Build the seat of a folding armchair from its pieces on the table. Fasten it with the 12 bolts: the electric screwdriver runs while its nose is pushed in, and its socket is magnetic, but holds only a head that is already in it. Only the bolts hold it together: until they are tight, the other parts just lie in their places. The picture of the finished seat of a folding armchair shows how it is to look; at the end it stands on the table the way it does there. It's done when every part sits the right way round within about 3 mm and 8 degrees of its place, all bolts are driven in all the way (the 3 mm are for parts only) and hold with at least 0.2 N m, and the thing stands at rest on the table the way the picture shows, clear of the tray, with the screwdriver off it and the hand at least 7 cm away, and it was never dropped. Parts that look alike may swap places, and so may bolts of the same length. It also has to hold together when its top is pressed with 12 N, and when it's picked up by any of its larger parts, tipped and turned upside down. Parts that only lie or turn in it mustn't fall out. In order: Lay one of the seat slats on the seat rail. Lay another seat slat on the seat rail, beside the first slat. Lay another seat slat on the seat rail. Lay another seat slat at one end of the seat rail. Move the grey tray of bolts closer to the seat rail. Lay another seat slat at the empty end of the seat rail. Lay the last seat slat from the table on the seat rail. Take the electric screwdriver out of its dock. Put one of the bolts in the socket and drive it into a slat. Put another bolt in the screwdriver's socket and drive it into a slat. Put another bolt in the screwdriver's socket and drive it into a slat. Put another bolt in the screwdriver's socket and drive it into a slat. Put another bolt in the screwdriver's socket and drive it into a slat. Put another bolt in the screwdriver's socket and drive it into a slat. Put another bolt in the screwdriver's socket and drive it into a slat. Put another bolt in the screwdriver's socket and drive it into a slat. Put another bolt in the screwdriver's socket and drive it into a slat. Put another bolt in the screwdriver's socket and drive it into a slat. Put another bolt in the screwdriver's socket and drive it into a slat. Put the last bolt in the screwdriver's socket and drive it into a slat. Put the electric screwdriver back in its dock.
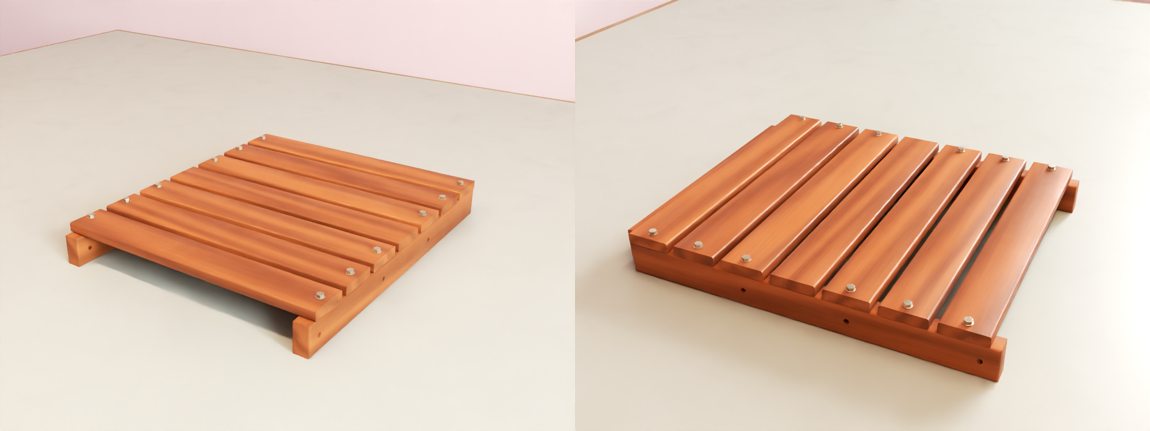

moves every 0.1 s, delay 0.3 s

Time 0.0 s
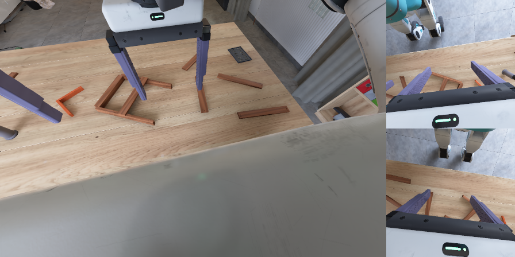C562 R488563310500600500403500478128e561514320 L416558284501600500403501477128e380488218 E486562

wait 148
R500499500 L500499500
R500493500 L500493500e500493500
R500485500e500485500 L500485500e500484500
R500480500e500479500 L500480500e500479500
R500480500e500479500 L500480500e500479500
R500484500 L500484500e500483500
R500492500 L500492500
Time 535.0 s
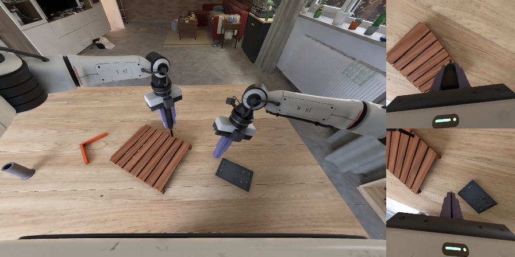C550 R525620315467593482593535510002e609549288 L476613352500600499583501556029e421532304 E500550

R475495512519475529500
R476493515523478529500 L500506500
R478493517526481528500
R479493519529484526500
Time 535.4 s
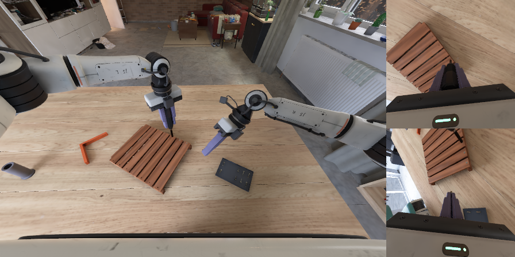C550 R513618319441577477557560556002e609558285 L476613352500600499583500556029e421532304 E500550

R480493522532487525500
R481494526535491523500
R480503526532494520500 L499506500
R478519524525496515500
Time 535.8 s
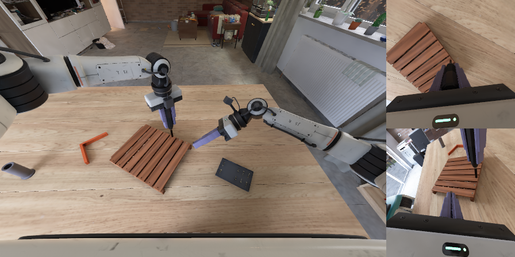C550 R503615327418556485514544589002e608570281 L476614352500600499583501556029e421532304 E500550

R476531520516498509500
R476537516507500504500
R477534511
R476525505
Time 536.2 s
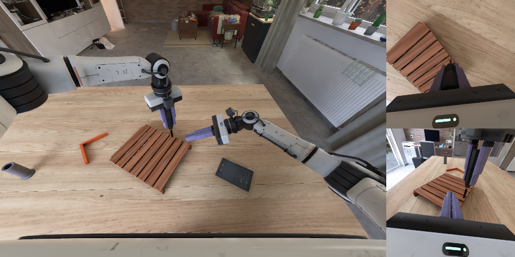C550 R494619338406535497498504600002e600583277 L476614353500600499583500556029e420532304 E500550

R479516501
R487510500
R495507501
R499506501
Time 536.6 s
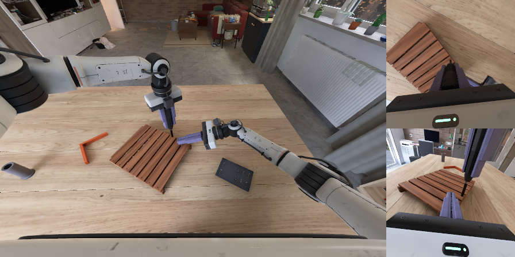C550 R483631341406533498498501600002e585590279 L476614352500600499583500556029e420532304 E500550

R500506500
R500506500 L500506500
R500507500500500499500
hold
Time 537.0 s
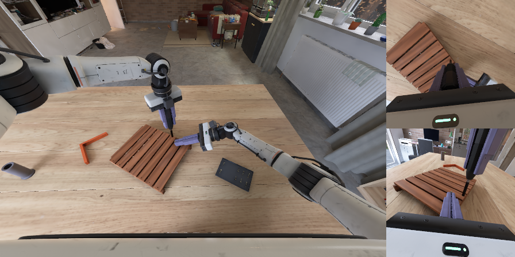C550 R481634342406533499499500600002e582591280 L476614352500600499583500556029e420532304 E500550

hold
hold
R500507500 L500506500
hold
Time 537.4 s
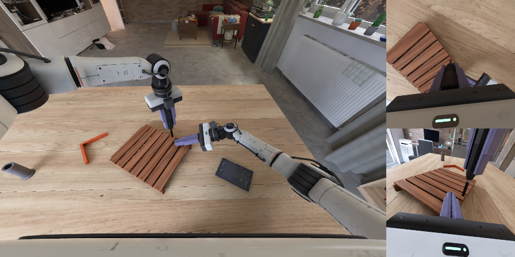C550 R481634342405532499499500600002e581591280 L476614353500600499583501556029e421532304 E500550

L500506501
hold
hold
L499506500
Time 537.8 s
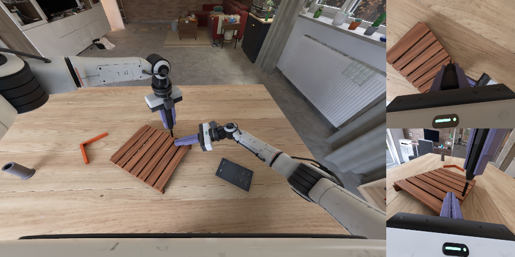C550 R481634342405532499499500600002e581591280 L476614353500600499583501556029e421532304 E500550

hold
hold
hold
hold
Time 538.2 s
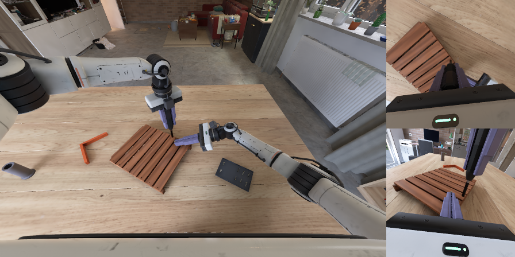C550 R481634342405532499499500600002e581591280 L476614353500600499583501556029e421532304 E500550

hold
L499506500
hold
hold
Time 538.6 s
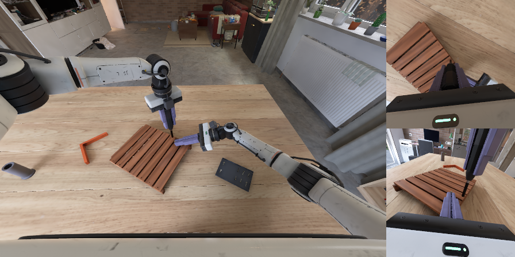C550 R481634342405532499499500600002e581591280 L476614353500600499583500556029e421532304 E500550

hold
hold
hold
hold
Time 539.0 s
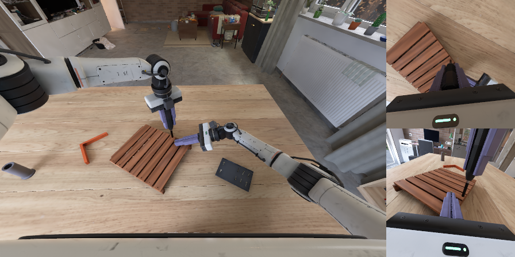C550 R481634342405532499499500600002e581591280 L476615353500600499583500556029e420532304 E500550

hold
hold
hold
hold
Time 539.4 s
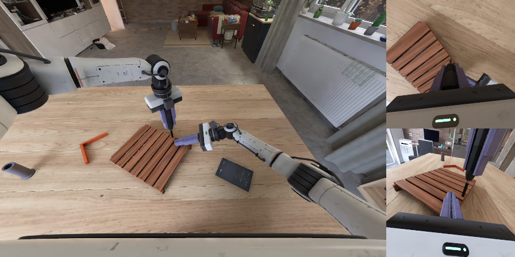C550 R481634342405532499499500600002e581591280 L476615353500600499582500557029e420532304 E500550

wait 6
L499504501
L499500501
L499496501
L500493501
L501487500
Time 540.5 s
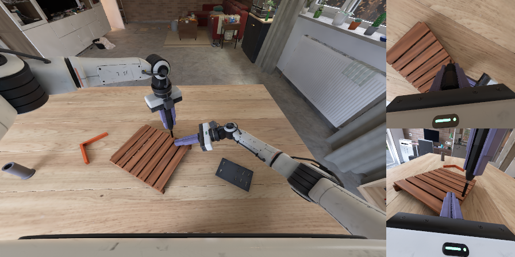C550 R481634342405532499499500600002e581591280 L476614353500600499583500556029e420532304 E500550

L503481497
R500505500 L505479492
R500499500 L506472488
R501492500500500501500 L508468484
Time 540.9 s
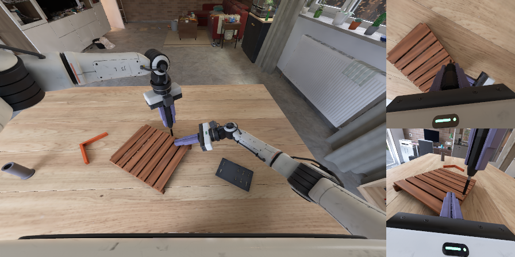C550 R481634342405532499499500600002e581591280 L476610352500600499583500556029e420531304 E500550

R502482500500500509500 L511470480
R502479500500500515500 L512480478
R502485499499500515500 L509495484
R501490500499500511500 L506504491
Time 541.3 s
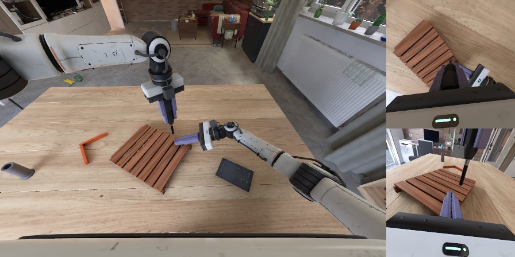C550 R481631342405531499499500600002e582591279 L479598346500600499583500556029e419524302 E500550

R500496501500500506500
R500499500 L501501499
hold
hold
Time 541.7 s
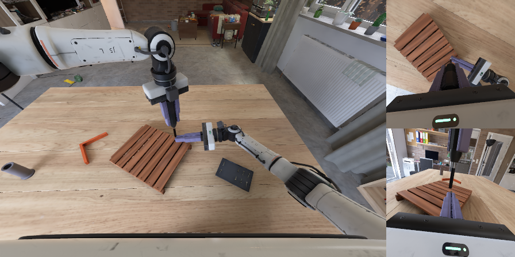C550 R482625342401512499499500600002e580594277 L483596340500600499583501556029e418521301 E500550

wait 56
L500500501
L498501504
L498503505
R500499500 L498503503
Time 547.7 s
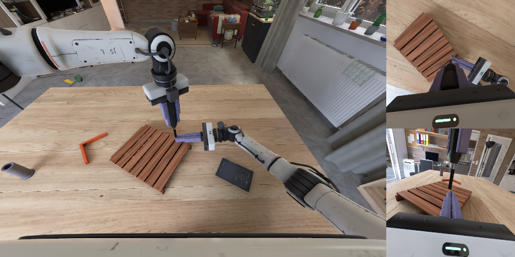C550 R482625342401511499499500600002e579594277 L483596340500600499583501556029e418522302 E500550

L499502501
L500502500
hold
L500501500
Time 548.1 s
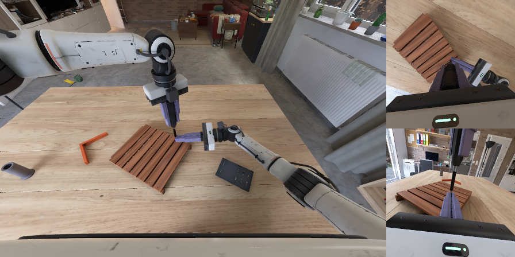C550 R482625342401511499499500600002e579594277 L482598341500600499583501556029e419523302 E500550

L500501500
L500501500
L500501500
L500502500
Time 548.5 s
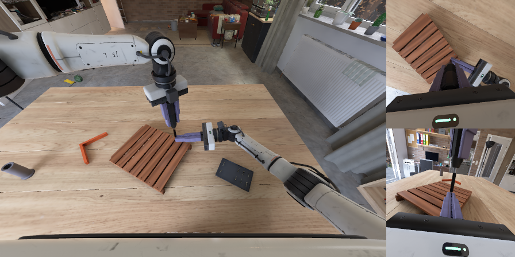C550 R482625342401512499499500600002e579594277 L482598341500600499583500556029e419523302 E500550

L500502500500507500500
L500502500500525500500
L500502500500540500500
L500502500501545500500
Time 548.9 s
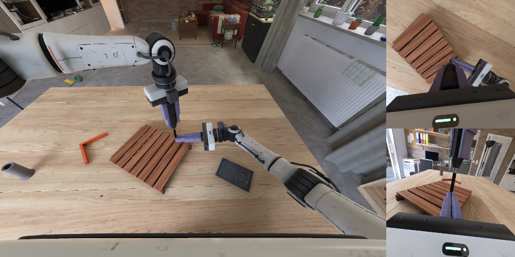C550 R482626342401512499499500600002e579594277 L482599341500600499583501556029e419523302 E500550

L501502500501546500500
L501502500500546500500e500501501
Re499497501 L501502500500545500500
L500502499500545500500
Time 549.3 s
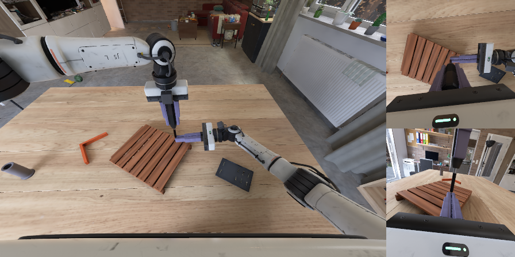C550 R482626342401512499499500600001e579594277 L482599341500600499600500499029e419525302 E500550

L500503499500546500500
L500502499501546500500
L500502498500545500500
L500502499500543500500
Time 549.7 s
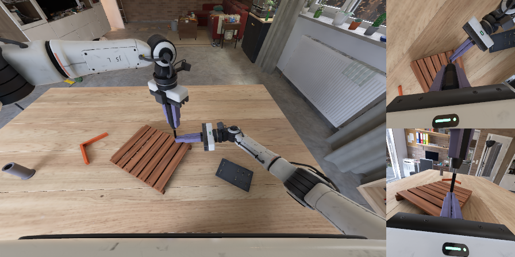C550 R482626342401512499499500600001e579594277 L483600341499600499576500435029e419527303 E500550

L500502499500534500500
hold
L500501499500500500500
L500502499500494500500e500497500
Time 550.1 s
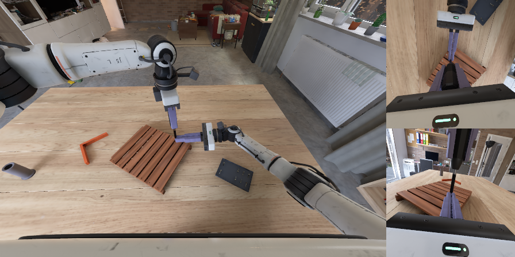C550 R482626342401512499499500600002e579594277 L483600341499600500521500402029e419528303 E500550

L500502500500493500500
L500501500500493500500
L500501499500493500500
L500501499500493500500
